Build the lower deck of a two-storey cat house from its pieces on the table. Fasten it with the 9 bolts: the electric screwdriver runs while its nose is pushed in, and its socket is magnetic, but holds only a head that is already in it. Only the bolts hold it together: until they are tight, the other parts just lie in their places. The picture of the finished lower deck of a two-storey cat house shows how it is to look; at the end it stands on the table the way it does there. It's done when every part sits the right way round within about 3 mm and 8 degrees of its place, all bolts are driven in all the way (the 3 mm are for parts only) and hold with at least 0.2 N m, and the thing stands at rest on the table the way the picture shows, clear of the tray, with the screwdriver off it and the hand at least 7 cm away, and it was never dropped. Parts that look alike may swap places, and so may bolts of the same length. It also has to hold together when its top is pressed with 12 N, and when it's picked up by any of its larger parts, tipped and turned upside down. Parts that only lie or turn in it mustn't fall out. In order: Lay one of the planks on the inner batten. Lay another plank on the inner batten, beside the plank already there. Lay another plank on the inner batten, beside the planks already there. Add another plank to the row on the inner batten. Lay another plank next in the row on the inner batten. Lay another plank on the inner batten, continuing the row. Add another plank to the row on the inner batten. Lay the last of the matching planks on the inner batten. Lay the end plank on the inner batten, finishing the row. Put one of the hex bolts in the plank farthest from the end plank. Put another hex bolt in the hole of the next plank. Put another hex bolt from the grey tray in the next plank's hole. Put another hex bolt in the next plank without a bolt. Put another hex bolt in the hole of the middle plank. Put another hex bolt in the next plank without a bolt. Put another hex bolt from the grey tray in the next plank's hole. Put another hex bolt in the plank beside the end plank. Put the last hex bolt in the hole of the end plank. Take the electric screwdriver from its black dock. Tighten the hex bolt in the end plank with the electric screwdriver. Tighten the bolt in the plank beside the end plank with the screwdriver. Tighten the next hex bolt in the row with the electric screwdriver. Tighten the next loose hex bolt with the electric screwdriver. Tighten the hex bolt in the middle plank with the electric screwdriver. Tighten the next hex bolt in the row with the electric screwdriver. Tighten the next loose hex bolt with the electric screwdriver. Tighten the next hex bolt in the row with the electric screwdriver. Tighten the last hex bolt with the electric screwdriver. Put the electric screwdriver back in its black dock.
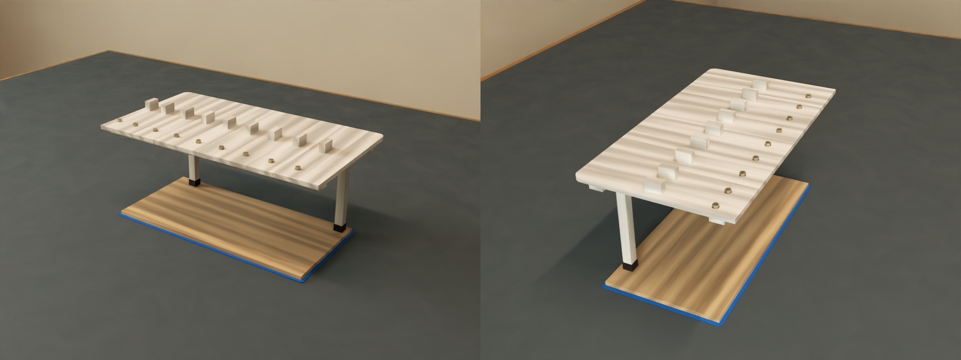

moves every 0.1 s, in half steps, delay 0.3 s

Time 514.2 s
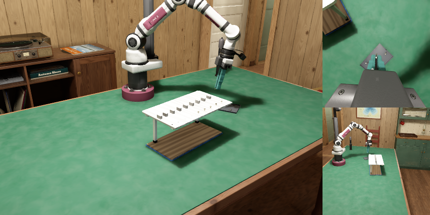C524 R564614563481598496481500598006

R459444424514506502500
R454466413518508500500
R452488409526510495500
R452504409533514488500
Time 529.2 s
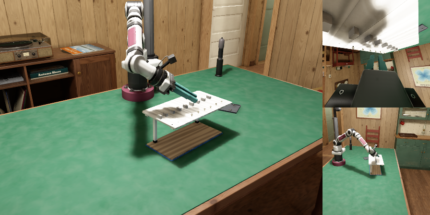C524 R532598491580557518497474596012

R536496611518484554500
R536500607510486553500
R538504604504488552500
R540510602497488549500
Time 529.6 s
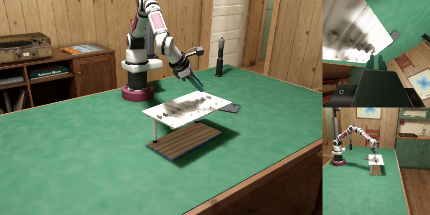C524 R540597514553575540498454589012

R537518600491490547500
R537530595485492542500
R536542591482494538500
R536552585479494530500
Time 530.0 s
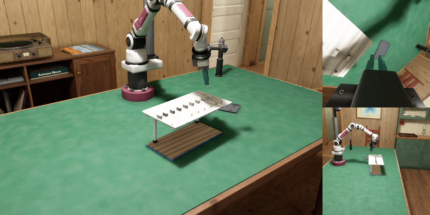C524 R549599538515589543510456589012

R533562579477494525500
R532570573476496519500
R532576569475496515500
R529578565475496511500
